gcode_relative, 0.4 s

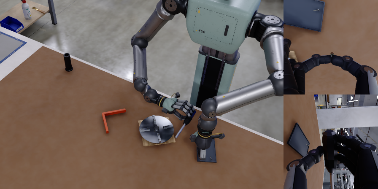R 385 30 134, 8 100 0, -3 1 100, 23, tips 0 -21 145, 23 20 146, 0 19 146, -23 18 146. L 575 162 139, 0 0 -100, 84 54 0, 0, tips 0 9 129, 23 -84 142, 0 -5 131, -23 -84 142. Base. Camera 1499 333 1477, -61 -32 -73, -48 88 2

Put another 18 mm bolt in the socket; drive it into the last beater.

T1 G91 G1 X0.0 Y0.0 Z0.0 A0.0 B0.0 C0.0 S7.6
T2 G91 G1 X24.0 Y-11.3 Z12.9 A0.3 B-0.1 C32.4 S0.4
